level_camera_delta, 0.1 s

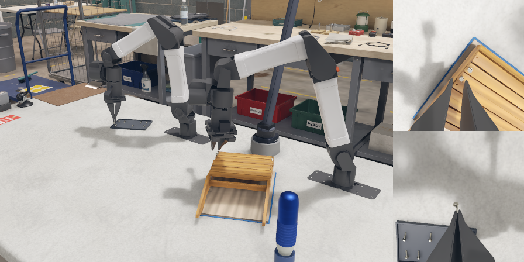R -322 560 1478, -5 99 -12, -99 -6 -14, 1. L 49 522 1138, -6 100 -1, 98 6 17, 16. Camera 618, -1 38 92, 100 2 0

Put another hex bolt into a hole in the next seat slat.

R499492456495485501499 L484485505497507514500
